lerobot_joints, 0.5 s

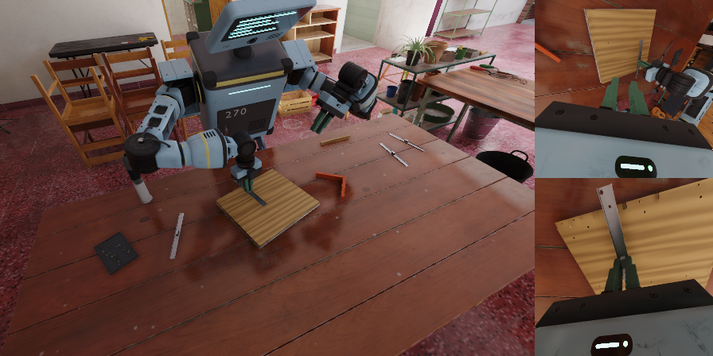R joints 107 34 -99 125 -105 83 -104, 369 -110 76, 0 0 -100, -27 96 0, 7. L joints 81 44 -29 124 100 -99 71, 404 156 290, 0 -57 -82, 0 -82 57, 19. Torso joints 411. Base. Camera 1071 -325 766, -69 29 -66, 41 91 -3
{"right_j1.pos": 106.8, "right_j2.pos": 34.4, "right_j3.pos": -99.0, "right_j4.pos": 124.7, "right_j5.pos": -104.8, "right_j6.pos": 82.9, "right_j7.pos": -103.9, "right_grip.pos": 6, "left_j1.pos": 80.8, "left_j2.pos": 44.1, "left_j3.pos": -29.1, "left_j4.pos": 124.4, "left_j5.pos": 100.2, "left_j6.pos": -98.8, "left_j7.pos": 71.2, "left_grip.pos": 18, "t1.pos": 410.5, "forward.pos": 0.0, "left.pos": 0.0, "turn_left.pos": 0.0}

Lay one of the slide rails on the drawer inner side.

{"right_j1.pos": 103.6, "right_j2.pos": 32.7, "right_j3.pos": -100.8, "right_j4.pos": 118.5, "right_j5.pos": -108.0, "right_j6.pos": 80.1, "right_j7.pos": -107.4, "right_grip.pos": 0, "left_j1.pos": 80.8, "left_j2.pos": 44.1, "left_j3.pos": -29.1, "left_j4.pos": 124.4, "left_j5.pos": 100.2, "left_j6.pos": -98.8, "left_j7.pos": 71.3, "left_grip.pos": 18, "t1.pos": 410.5, "forward.pos": -0.1, "left.pos": -0.1, "turn_left.pos": 0.0}
